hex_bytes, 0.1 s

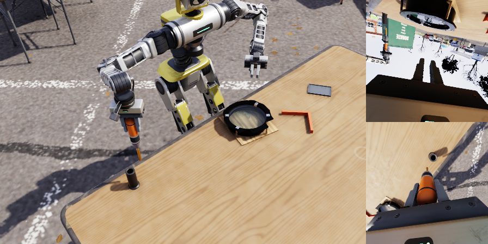R -255 886 925, 1 100 1, -100 1 8, 36. L 267 1025 1394, -21 10 -97, 98 1 -21, 15. Base. Camera 1188, -5 68 73, 100 8 0

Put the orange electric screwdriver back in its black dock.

87E8878017FD80086CC2B800800800800800800DC5800800800
